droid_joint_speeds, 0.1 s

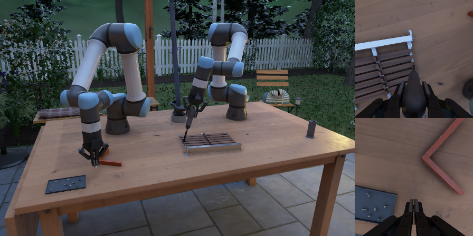R joints -32 16 116 131 91 137, 555 -572 63, -3 0 -100, -20 98 1, 2. L joints 37 11 105 121 77 18, 391 -63 181, -7 -23 -97, -33 -92 24, 34. Camera 1639 -569 612, -90 31 -32, 32 95 1

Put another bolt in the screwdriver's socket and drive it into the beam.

[-0.08, -0.29, 0.56, 0.52, -0.68, -1.65, 1.00, -0.25, -0.08, 0.21, 0.14, -0.36, -0.22, 0.71]
